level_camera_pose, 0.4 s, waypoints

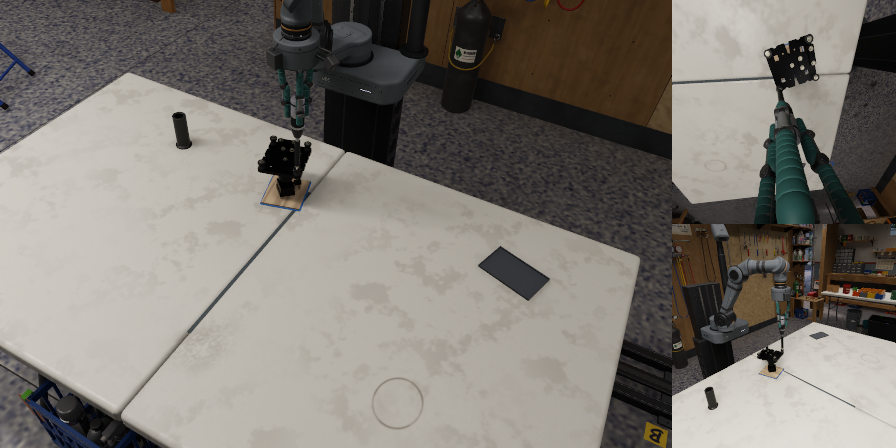R -59 789 1148, 1 100 0, -21 1 98, 32. Base. Camera 1098, 3 71 71, 100 -4 0
R485697537501600500479501598032 B500500500

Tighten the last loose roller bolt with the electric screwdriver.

R485697537500600500479500598000
